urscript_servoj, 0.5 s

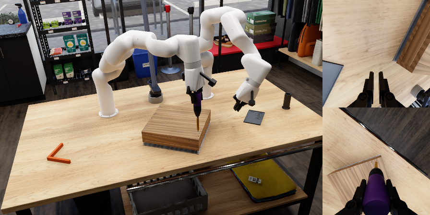R joints 31 40 10 49 -7 84 2, 607 64 307, 10 8 -99, 60 -80 0, 36. L joints -20 7 3 129 26 62 -41, 460 365 120, -12 -44 -89, -13 -88 46, 9. Camera 1753 -375 946, -85 20 -49, 26 96 -6
servoj([0.5373, 0.7008, 0.1766, 0.8544, -0.1182, 1.4721, 0.0332]) # right
rq_move(151) # right
servoj([-0.3514, 0.1156, 0.0600, 2.2431, 0.4517, 1.0867, -0.7218]) # left
rq_move(230) # left

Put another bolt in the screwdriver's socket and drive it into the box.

servoj([0.5377, 0.6995, 0.1769, 0.8519, -0.1178, 1.4744, 0.0330]) # right
rq_move(255) # right
servoj([-0.3469, 0.1535, -0.0280, 2.2185, 0.2464, 1.0106, -0.1996]) # left
rq_move(228) # left
